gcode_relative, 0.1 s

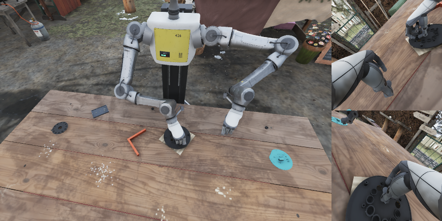R 589 130 26, 1 15 -99, 86 50 9, 3, tips 17 37 122, 19 65 123, 7 48 71, -11 45 63. L 524 370 102, 0 1 -100, -94 34 0, 18, tips 16 -26 122, 17 -75 124, 7 -47 80, -10 -43 71. Base. Camera 1037 129 870, -62 -12 -78, -17 99 -2

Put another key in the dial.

T1 G91 G1 X0.2 Y0.4 Z0.0 A0.0 B0.0 C0.0 S0.0
